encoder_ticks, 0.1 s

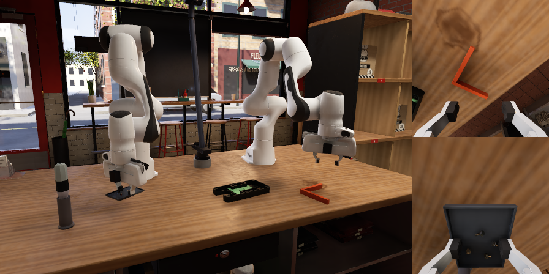R joints -27 6 10 162 -3 13 -136, 405 -458 73, -1 1 -100, 84 54 -1, 51. L joints 10 12 -7 135 3 33 -49, 572 331 141, 0 0 -100, 77 64 0, 60. Camera 1410 -541 451, -91 36 -18, 37 93 0
1743,2114,2161,3895,2014,2193,495,51,2166,2187,1969,3583,2080,2424,1490,60

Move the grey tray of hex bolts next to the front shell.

1785,2128,2192,3865,1993,2210,514,60,2165,2186,1969,3584,2081,2424,1490,60
